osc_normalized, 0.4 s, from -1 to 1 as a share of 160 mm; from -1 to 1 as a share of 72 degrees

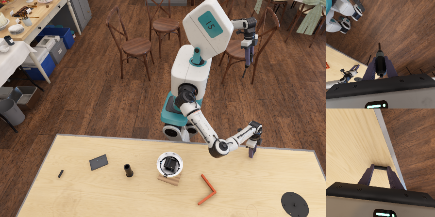R 526 -229 782, 24 -10 -97, 36 93 0, 48. L 393 252 1146, 27 -16 -95, 50 87 -1, 30. Base. Camera 160 -980 2026, -20 60 -77, 96 27 -3

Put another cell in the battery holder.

[-0.006, -0.006, 0.133, 0.000, 0.000, 0.000, 0.29, 0.000, 0.000, 0.000, 0.000, 0.000, 0.000, 1.00, 0.000, 0.000, 0.000]
